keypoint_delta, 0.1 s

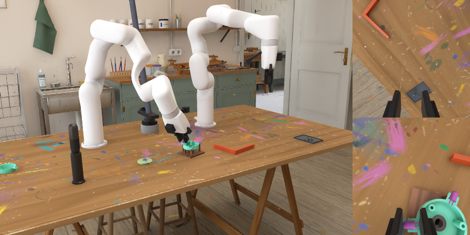R 16 442 1443, 31 84 44, 82 -1 -57, 23. L 424 207 1567, 0 100 0, 11 0 99, 28. Camera 516, -1 24 97, 100 3 0

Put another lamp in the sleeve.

R500500499504500498497500503 L500500500
